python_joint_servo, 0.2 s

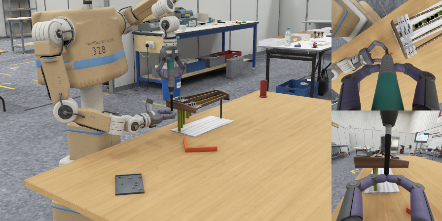R joints 5 2 -35 75 -32 14 87, 355 102 122, 41 91 1, 91 -41 0, 0, tips 0 -7 130, 0 6 130. L joints 122 6 -113 104 -64 26 54, 352 97 270, 0 0 -100, 69 72 0, 24, tips 0 22 130, 0 -19 130. Torso joints 543. Base. Camera 1088 -1554 640, -40 87 -27, 91 41 -3
right.servo_j([0.093, 0.040, -0.604, 1.307, -0.555, 0.238, 1.518])
right.gripper.move(0.000)
right.move_thumb(0.000, -0.007, 0.130)
right.move_index(0.000, 0.006, 0.130)
left.servo_j([2.126, 0.107, -1.972, 1.813, -1.114, 0.445, 0.936])
left.gripper.move(0.024)
left.move_thumb(0.000, 0.022, 0.130)
left.move_index(0.000, -0.019, 0.130)
torso.move(0.543)
base.move(0.000, 0.000, 0.000)

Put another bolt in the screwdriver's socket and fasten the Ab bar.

right.move_thumb(0.000, -0.003, 0.127)
right.move_index(0.000, -0.003, 0.124)
left.servo_j([2.138, 0.103, -1.988, 1.815, -1.096, 0.454, 0.766])
left.gripper.move(0.009)
left.move_thumb(0.000, 0.008, 0.123)
left.move_index(0.000, 0.002, 0.118)
